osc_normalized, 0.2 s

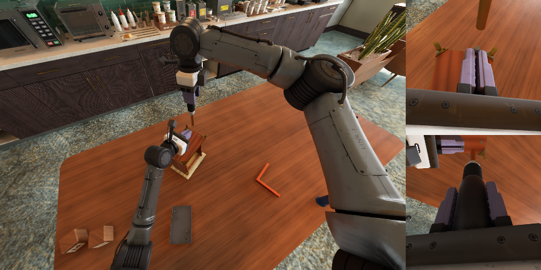R 591 -177 455, 0 1 -100, 73 -69 0, 34. L 579 -137 268, 48 -82 -31, -88 -48 -8, 3. Base. Head -27 54. Camera 225 -33 762, 52 -27 -81, -45 -89 0

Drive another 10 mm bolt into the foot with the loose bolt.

[0.000, 0.000, 0.000, 0.000, 0.000, 0.000, 1.00, 0.141, 0.024, -0.038, -0.084, 0.057, 0.100, 0.88, 0.000, 0.000, 0.000, 0.000, 0.000]
